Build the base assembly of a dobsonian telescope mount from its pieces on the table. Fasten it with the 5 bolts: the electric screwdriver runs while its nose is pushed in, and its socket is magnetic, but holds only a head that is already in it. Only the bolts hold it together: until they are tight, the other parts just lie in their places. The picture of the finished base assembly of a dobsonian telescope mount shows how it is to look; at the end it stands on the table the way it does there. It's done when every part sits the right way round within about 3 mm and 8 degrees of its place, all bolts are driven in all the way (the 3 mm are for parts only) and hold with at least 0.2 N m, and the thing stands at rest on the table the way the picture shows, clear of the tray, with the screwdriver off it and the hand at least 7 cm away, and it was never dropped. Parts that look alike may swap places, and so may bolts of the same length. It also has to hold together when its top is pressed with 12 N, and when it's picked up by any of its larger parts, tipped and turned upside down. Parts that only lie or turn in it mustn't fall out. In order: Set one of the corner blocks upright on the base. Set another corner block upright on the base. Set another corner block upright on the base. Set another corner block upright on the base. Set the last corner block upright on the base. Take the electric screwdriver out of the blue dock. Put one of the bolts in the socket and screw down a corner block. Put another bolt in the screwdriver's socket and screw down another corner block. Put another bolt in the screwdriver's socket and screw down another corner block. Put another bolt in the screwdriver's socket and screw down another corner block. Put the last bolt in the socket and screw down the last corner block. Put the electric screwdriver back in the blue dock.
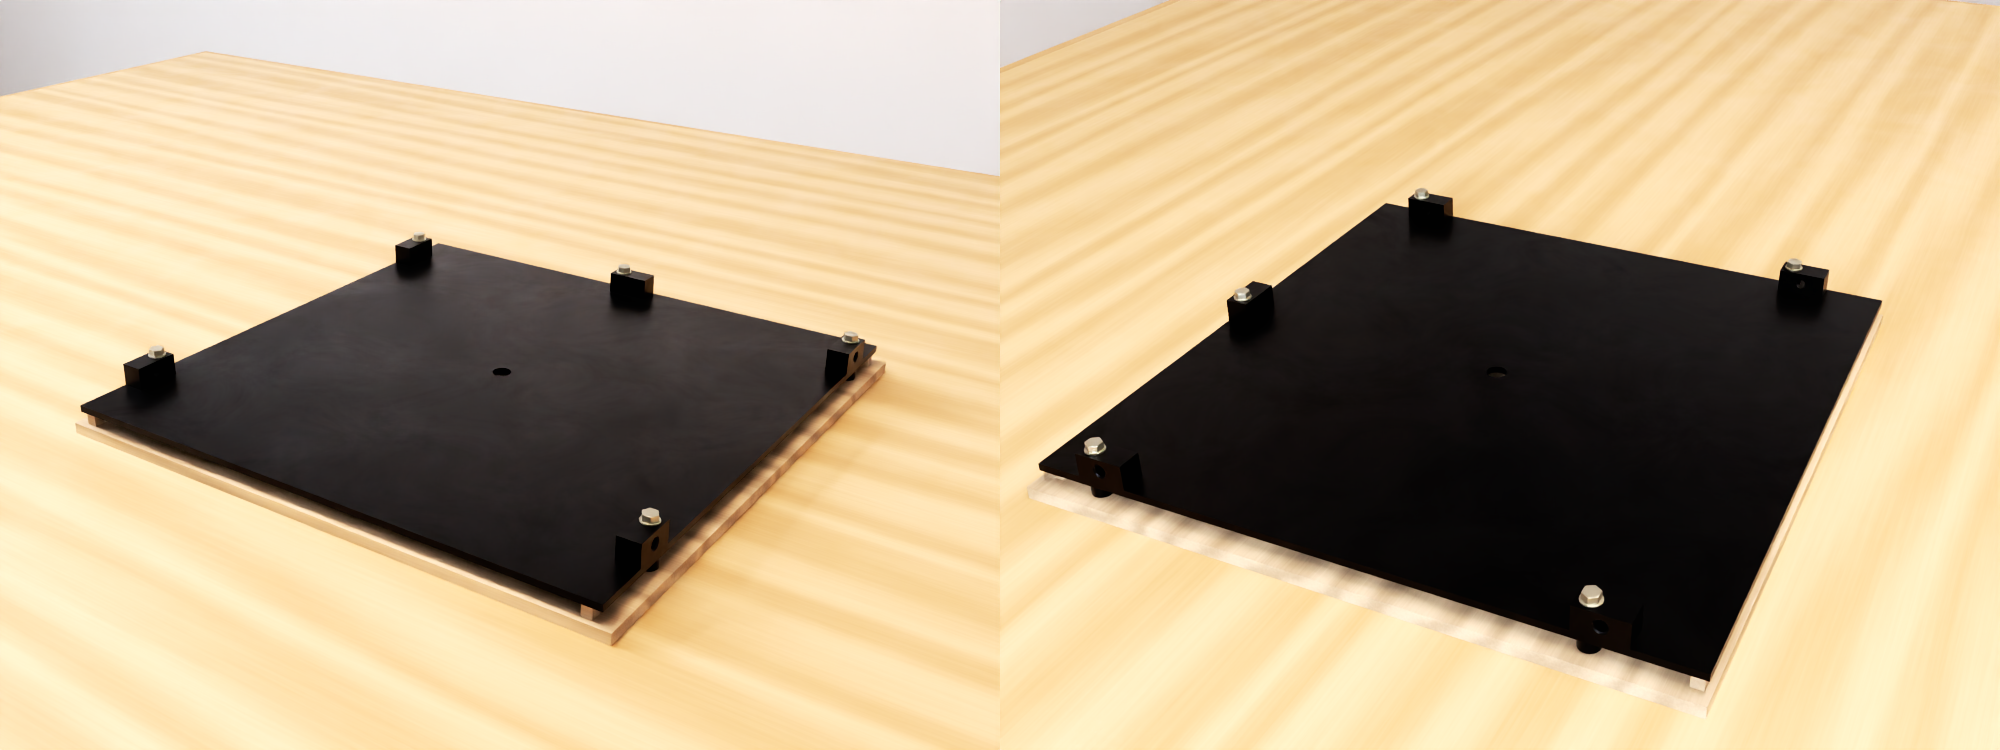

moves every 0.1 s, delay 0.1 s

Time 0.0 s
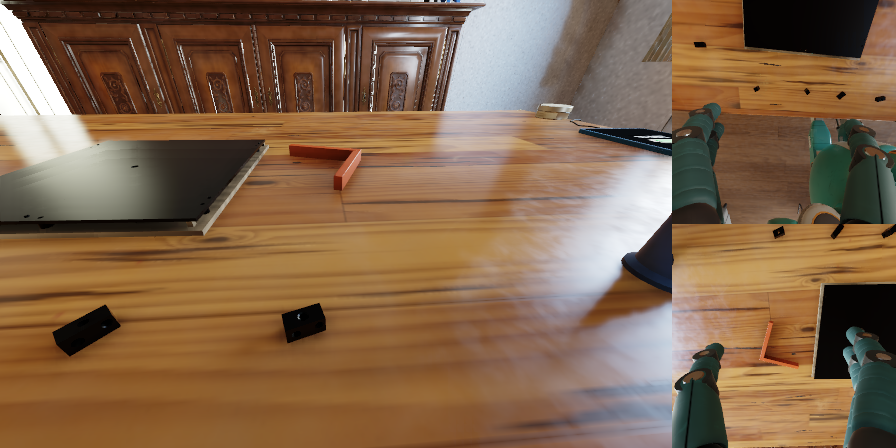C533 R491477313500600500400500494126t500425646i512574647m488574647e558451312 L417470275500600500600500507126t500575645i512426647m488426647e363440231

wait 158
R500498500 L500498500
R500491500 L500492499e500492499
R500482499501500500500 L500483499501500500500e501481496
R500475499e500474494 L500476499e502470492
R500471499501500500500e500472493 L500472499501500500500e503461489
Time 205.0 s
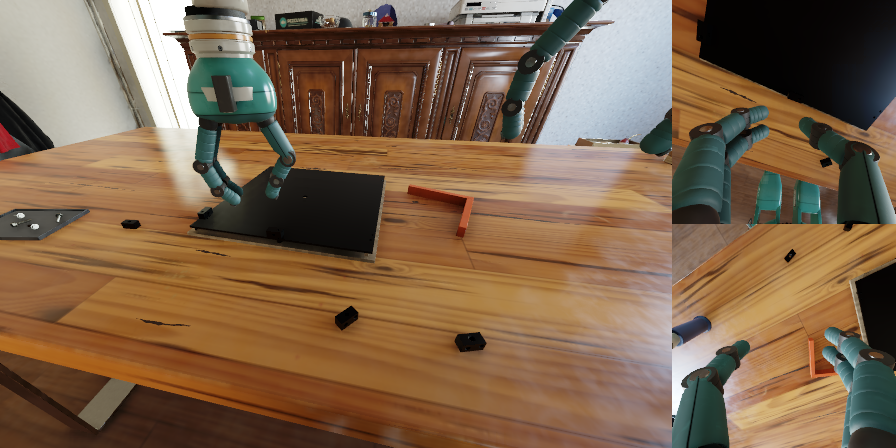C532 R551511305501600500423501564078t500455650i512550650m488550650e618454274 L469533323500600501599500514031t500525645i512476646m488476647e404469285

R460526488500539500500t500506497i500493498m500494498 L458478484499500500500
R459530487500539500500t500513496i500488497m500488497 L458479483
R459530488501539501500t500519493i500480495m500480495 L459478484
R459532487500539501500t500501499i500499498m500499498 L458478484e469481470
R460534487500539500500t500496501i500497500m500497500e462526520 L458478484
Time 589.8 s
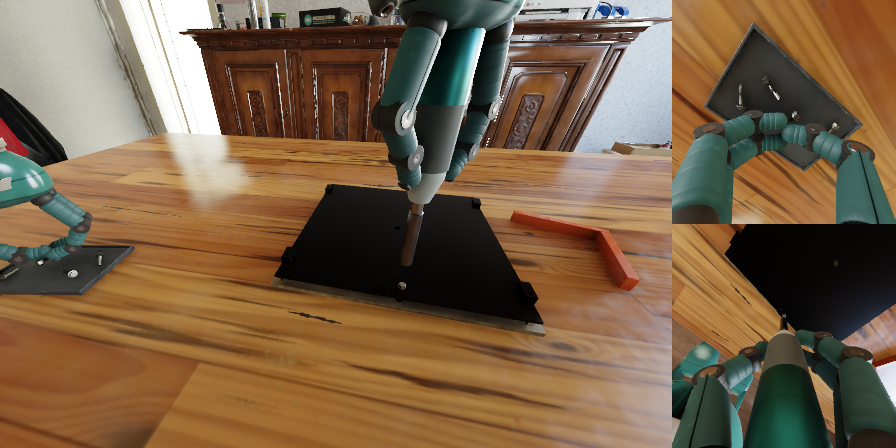C533 R521514298500600501578499563024t500478645i512519646m488519646e596451293 L403553314502600500420502440000t500506629i512495630m488496630e383445262

R494484498502476503500 L527485494494485486500
R492480497502468505500 L535488493491481482500
R490477497503462505500e503491498 L541490492489478479500
R489476498505459505500 L545491491486477478500
R489477497506457505500 L546492490484477477500
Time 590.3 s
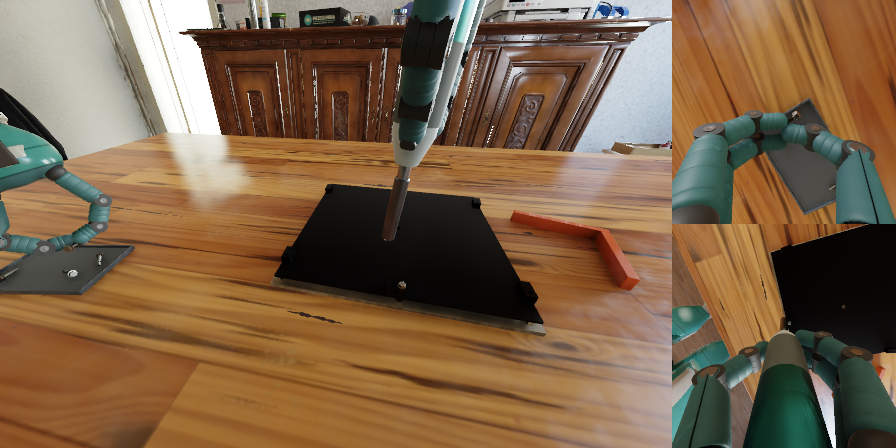C533 R517504297491600503532500595024t500478645i512519646m488519646e597448293 L421546311534594491447512416000t500506629i512495630m488496630e381445259

R490479497507457505500 L546493490482478478500
R490481497507458505500 L545493490480479479500
R490482497508459504500 L546493491478481479500
R489483498510459504500e500497499 L546494490476483479500
R489484498511458504500 L546494490474484479500
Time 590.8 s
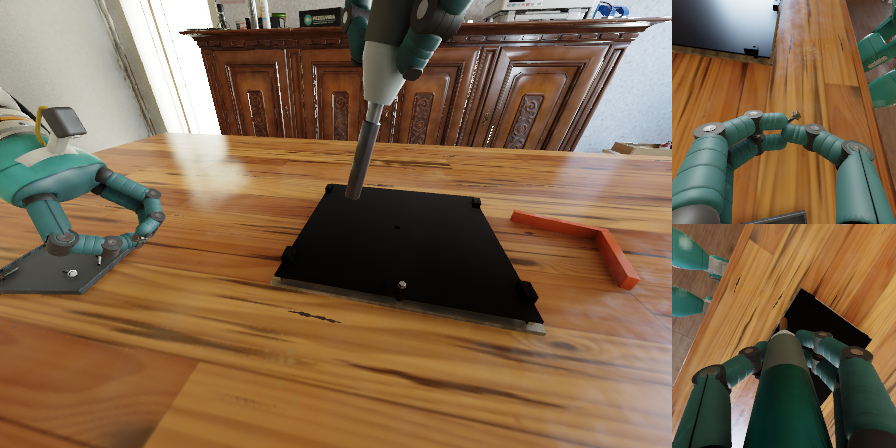C533 R511493295479598505455485588024t500478645i512519646m488519646e597447292 L448541305573566482485490402000t500506629i512495630m488496630e381454261

R490486497512459504500 L546493490473486480500e512520515
R490490497512461503500 L547494489472489481500e518518520
R490492498512465503500 L547493490472491481500e520520520
R489496499510473503500 L544492490473493483500e520522517
R489504499507481502500 L540493491476495485500e521520516
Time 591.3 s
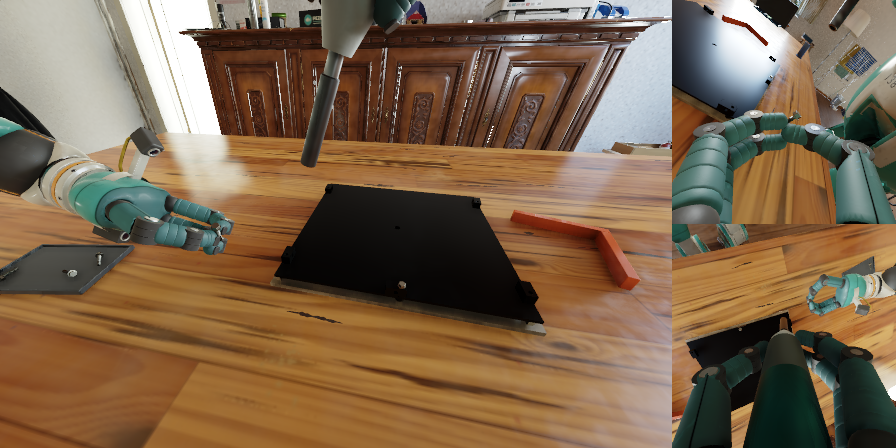C533 R505488294468594508411467533024t500478645i512519646m488518646e597448292 L474536299594524477494444417000t500506629i512495630m488496630e389466270

R489508500505489501500 L532491494482497488500
R491515502502496500500 L523493495489499493500
R491516502 L514494496494499496500
R493513502 L507495498
R494510501500500500500 L503497499
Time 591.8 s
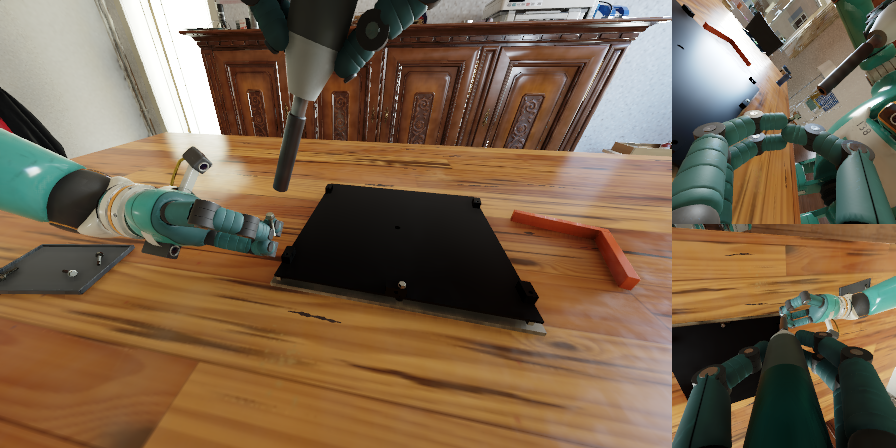C533 R499494295466593508408465517024t500478645i512519646m488518646e593453295 L488532296597503477487427433000t500506629i512495630m488496630e396473275

R496507501
R498503501
hold
hold
R500499499
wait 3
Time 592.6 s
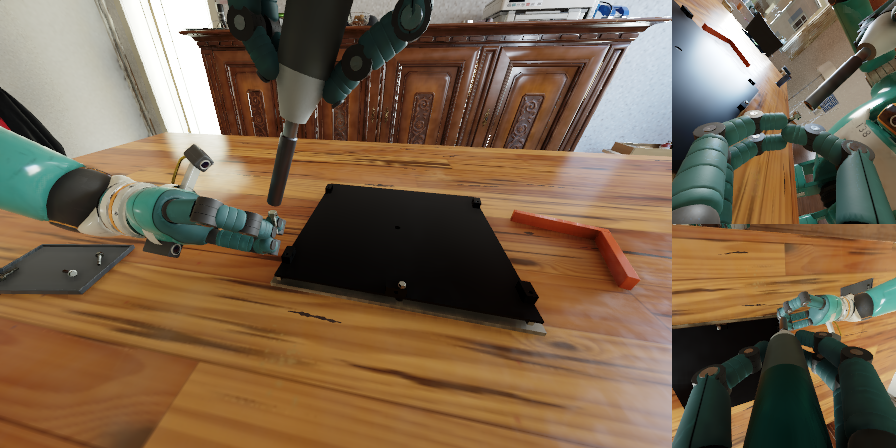C533 R498497295466594508408465518024t500478645i512519646m488518646e591455296 L488531296597503477487427433000t500506629i512495630m488496630e396473275

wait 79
Rm500484494
hold
hold
hold
hold
hold
hold
hold
hold
hold
hold
R501501500
R501503501499499500500
R501504501
R501504500
R500503499
R500502500
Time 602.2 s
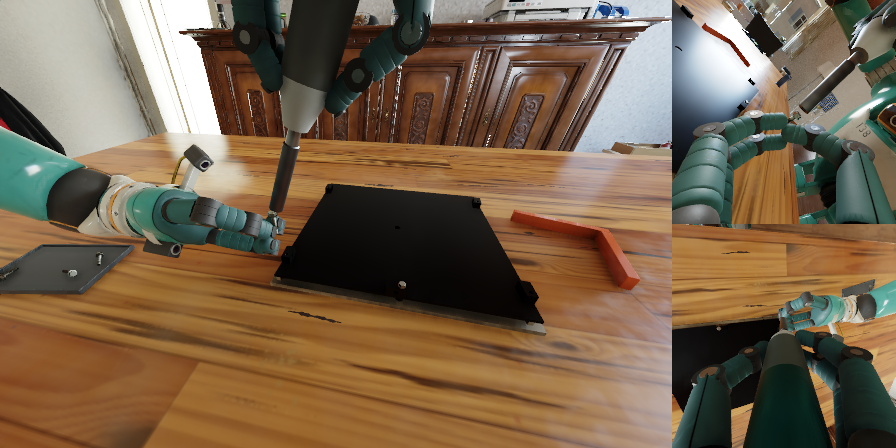C533 R498499295465594507408465517024t500478645i512519646m488519646e592456295 L488531296597503477487427433000t500506629i512495630m488496630e396473275

R500501500
hold
R499500500
R498500500
R497499500500500499500
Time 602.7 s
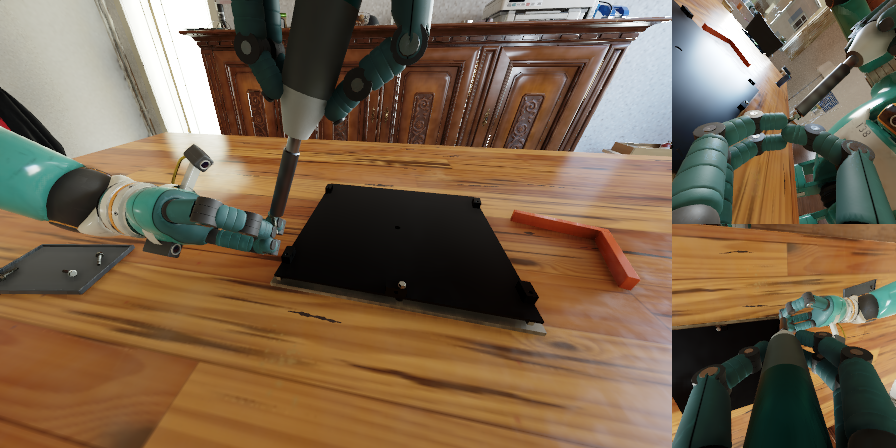C533 R498500295465594507408465517024t500478645i512519646m488519646e592457296 L488531296597503477487427433000t500506629i512495630m488496630e396473275

R497499500500500498500 Lt500498499
R495499501499500497500
R494498501499501496500
R494497501498504495500e484490504 L500499500
R493497502496507494500
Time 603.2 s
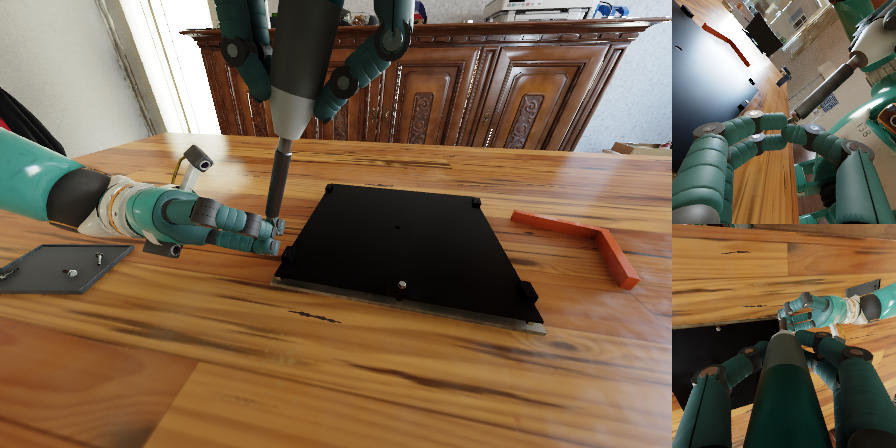C533 R496500296470595507407469518024t500478645i512519646m488519646e587456297 L488531296597503477487427433000t500506629i512495630m488496630e396473275

R494498502495512494500
R494499501495516494500
R495498501495518494500
R495498500495518495500
R496499500496517498500
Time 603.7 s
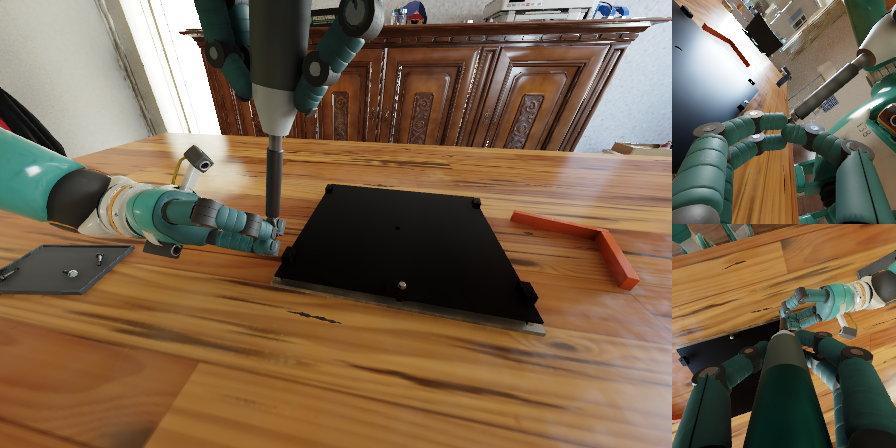C533 R493499297482598504411482542024t500478645i512519646m488519646e577451299 L488531296597503477487427433000t500506629i512495630m488496630e396473275

R499500500497517499500
R500500500498518499500
R499499500498518500500
R498499500497518500500 Li500503499
R499499500497518500500
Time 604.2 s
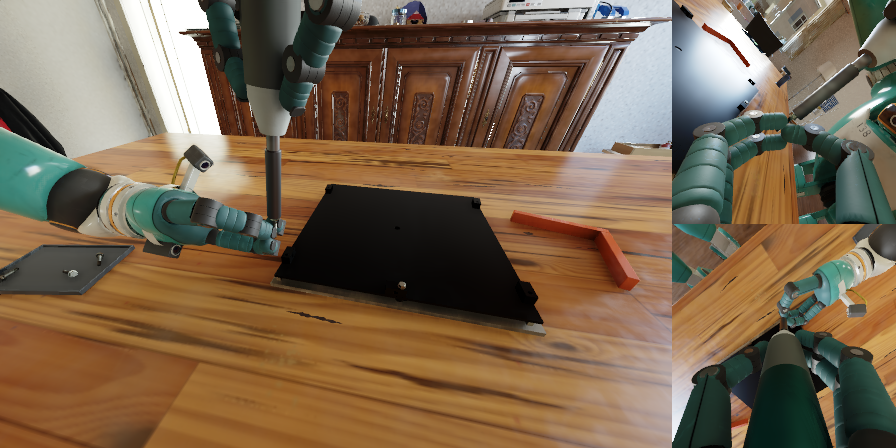C533 R492499297486599504430487571024t500478645i512519646m488519646e574450300 L488531296597503477487427433000t500506629i512495630m488496630e396473275

R499499500498518500500
R499500500498518500500e498495500
R499500500497518500500
R499499500497518500500
R499499500498517499500
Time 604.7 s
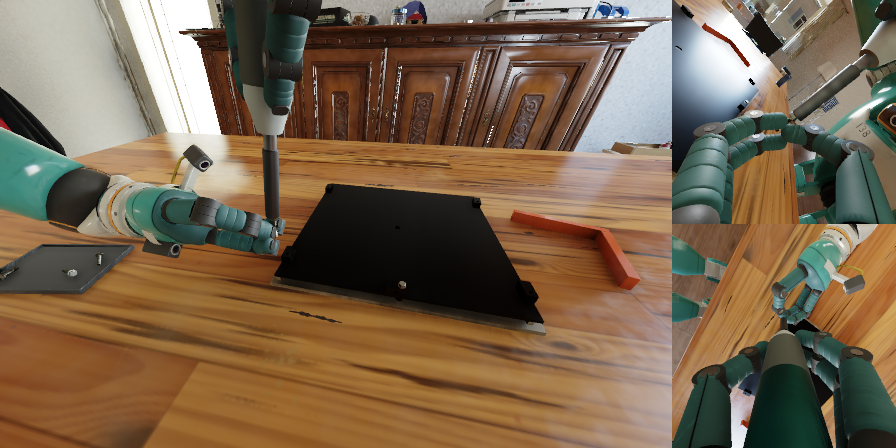C533 R491499297487599503459492591024t500478645i512519646m488519646e573449300 L488531296597503477487427433000t500506629i512495630m488496630e396473275

R499500500498518499500
R499500500498518500500
R499500500498518500500
R499499500498518500500
R499499499498518499500
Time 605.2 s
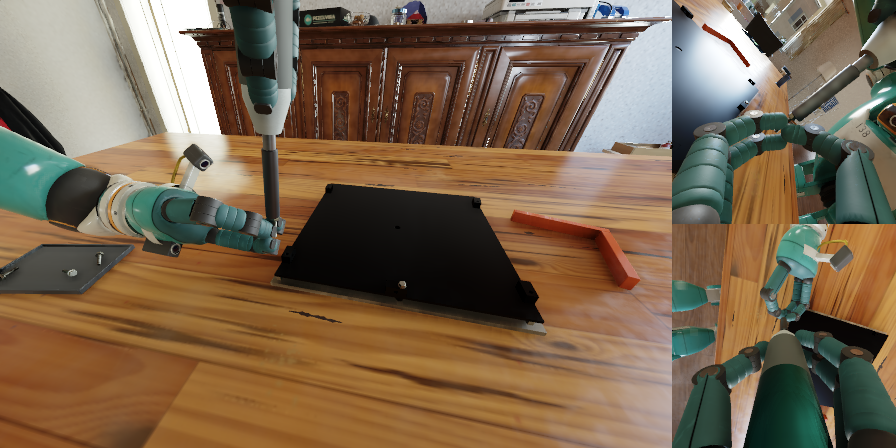C533 R491499297489599503492496600024t500478645i512519646m488519646e571448300 L488531296597503477487427433000t500506629i512495630m488496630e396473275

R499500499498518499500
R499500500499518500500
R499499500499518500500
R499499500498518499500e496494499 Lm500502499
R499500500498518499500
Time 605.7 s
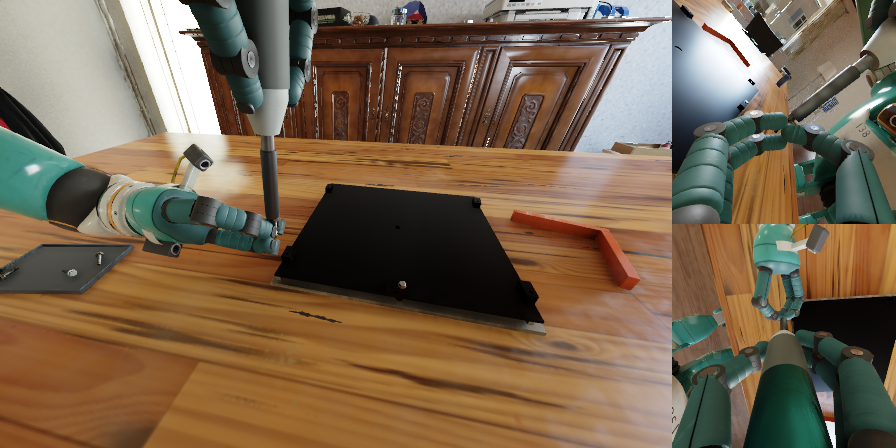C533 R490499297491600504526499596024t500478645i512519646m488519646e570447300 L488531296597503477487427433000t500506629i512495630m488496630e396473275

R498500500499517499500
R496500501498513496500
R493499501498507494500
R494499501499503495500
R498499500
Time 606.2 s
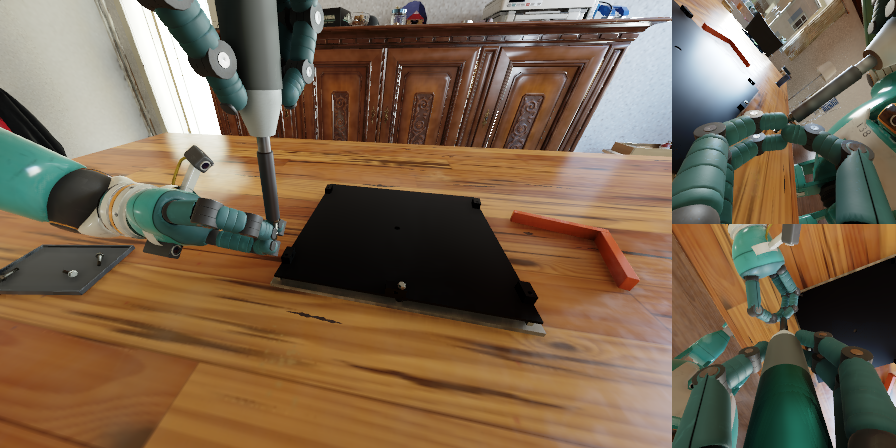C533 R489500297497600502550500587024t500478645i512519646m488519646e564445300 L488531296597503477487427433000t500506629i512495630m488496630e396473275

R501498500
hold
R500498500
hold
hold
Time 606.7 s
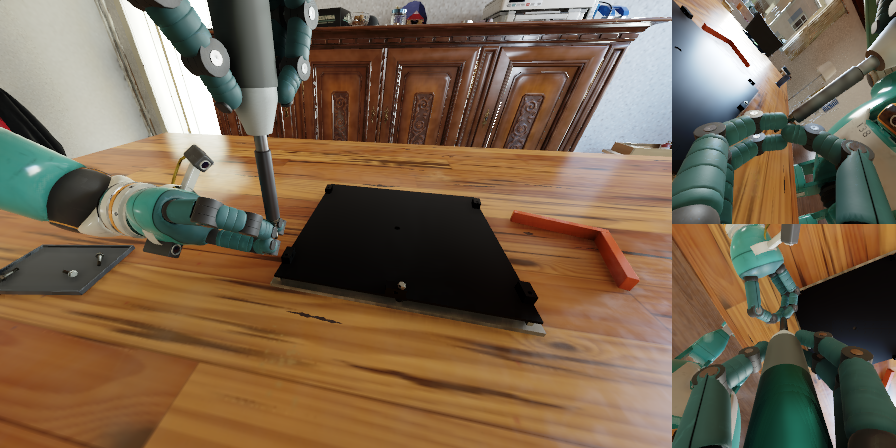C533 R488499297500600501551499586024t500478645i512519646m488519646e563444300 L488531296597503477487427433000t500506629i512495630m488496630e396473275

hold
hold
Li500503498
hold
hold
hold
hold
R500498500
hold
hold
hold
hold
hold
hold
hold
hold
hold
hold
hold
hold
hold
hold
hold
hold
hold
hold
hold
hold
Lt500498499
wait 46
Lt500499500
hold
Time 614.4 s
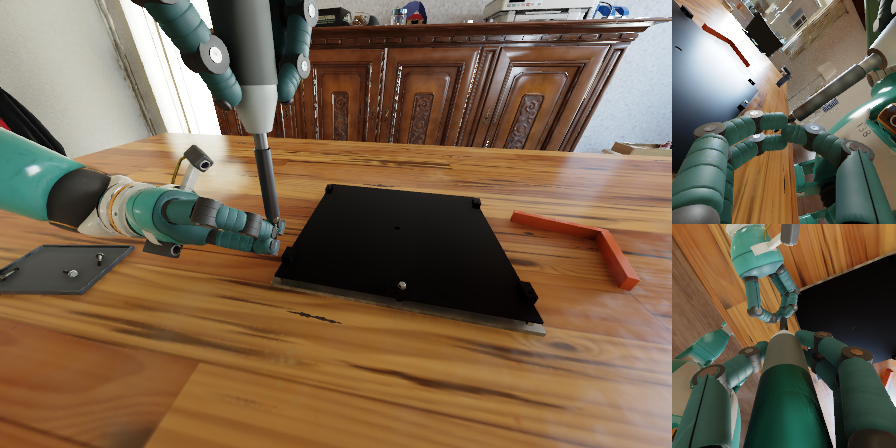C533 R488499297500600501551499586024t500478645i512519646m488519646e563444300 L488531296597503477487427433000t500506629i512495630m488497630e396473275

Li500504497
hold
hold
hold
Rm500484495
hold
hold
Rm500484494
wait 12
R500498500500499500500
R500497500500498500500
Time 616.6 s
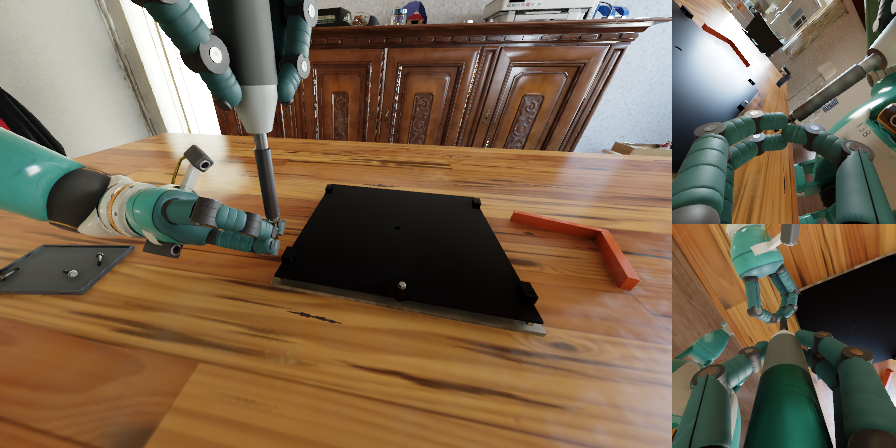C533 R488499297500600501551499586024t500478645i512519646m488519647e563444300 L488531296597503477487427433000t500506629i512495630m488497630e396473275

R501496499500493501500
R503496499501486502500
R505497499502477504500
R507498499502470505500
R508499499503465505500
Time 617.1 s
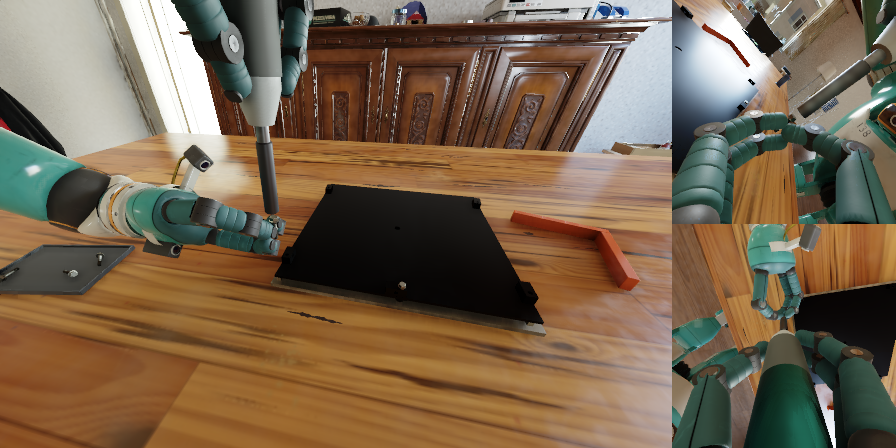C533 R489498297495600503526499597024t500478645i512519646m488519647e566445300 L488531296597503477487427433000t500506629i512495630m488497630e396473275

R507499499505462506500e521506499
R507500498506461506500
R508500498507461505500
R508500498508461505500
R508500498509461505500
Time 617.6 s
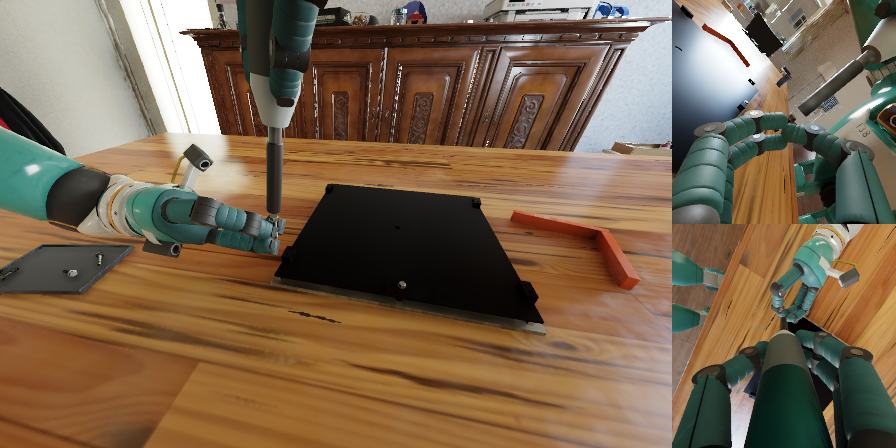C533 R493498296482598505456487589024t500478645i512519646m488519647e577449299 L488531296597503477487427433000t500506629i512495630m488497630e396473275

R508500498510462505500
R508499499511462505500e521505494
R508499499511465504500
R506499499510470503500
R504500499508479502500 L500501500
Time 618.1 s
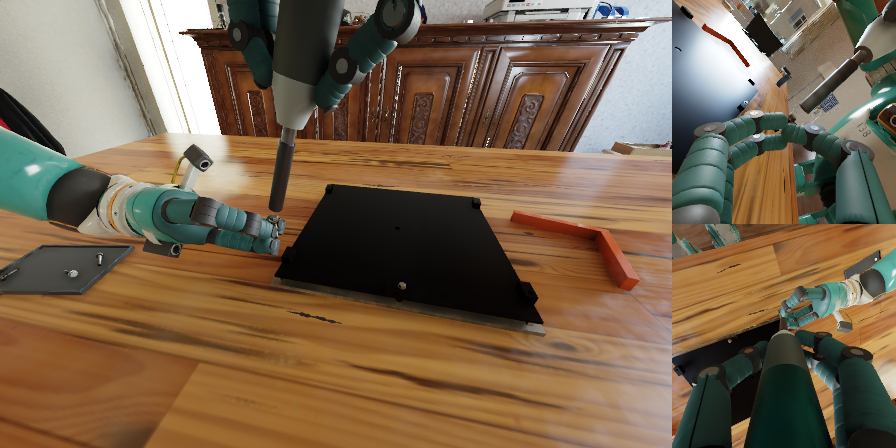C533 R497498296470595507414470542024t500478645i512519646m488518647e588454297 L488531296597503477487427433000t500506629i512495630m488497630e396473275

R503500499505486501500
R502499500503492501500
hold
hold
hold
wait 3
